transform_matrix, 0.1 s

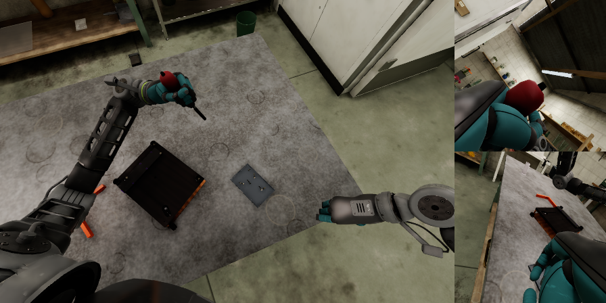R 341 -234 174, -5 -2 -100, -34 94 0, 5, tips 17 33 106, 18 62 108, 7 43 74, -10 40 66. L 412 206 369, -52 -84 17, -83 46 -31, 0, tips 35 -62 103, 20 -36 70, 6 -35 69, -9 -32 64. Base. Camera 211 22 735, 33 14 -93, 40 -92 0
right matrix: -0.938 -0.342 -0.053 0.341 -0.341 0.940 -0.017 -0.234 0.056 0.002 -0.998 0.174; gripper: 0.005; thumb: 0.017 0.033 0.106; index: 0.018 0.062 0.108; middle: 0.007 0.043 0.074; ring: -0.010 0.040 0.066
left matrix: -0.183 -0.832 -0.523 0.412 0.305 0.458 -0.835 0.206 0.935 -0.312 0.170 0.369; gripper: 0.000; thumb: 0.035 -0.062 0.103; index: 0.020 -0.036 0.070; middle: 0.006 -0.035 0.069; ring: -0.009 -0.032 0.064
base: 0.000 0.000 0.000

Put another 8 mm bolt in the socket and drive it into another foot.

right matrix: -0.938 -0.342 -0.054 0.341 -0.342 0.940 -0.018 -0.234 0.057 0.002 -0.998 0.174
left matrix: -0.187 -0.832 -0.522 0.412 0.299 0.458 -0.837 0.206 0.936 -0.312 0.163 0.370; thumb: 0.035 -0.064 0.103; index: 0.021 -0.046 0.056; middle: 0.006 -0.043 0.058; ring: -0.010 -0.042 0.054
base: 0.000 0.000 0.002
